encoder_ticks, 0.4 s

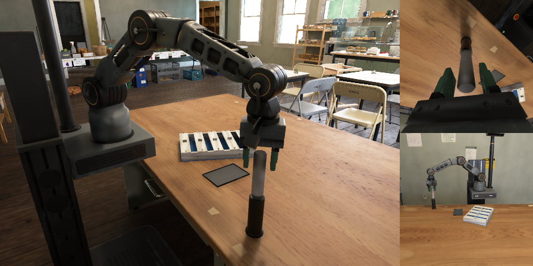R joints 70 46 68 0 67 68, 252 -538 214, 0 0 -100, -67 75 0, 50. Torso joints 510. Base. Camera -169 -914 514, 52 77 -38, 83 -56 -2
2848,2574,2817,2050,2809,2821,50,510,0,0,2048

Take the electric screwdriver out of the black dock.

2847,2592,2824,2050,2782,2821,50,510,0,0,2048
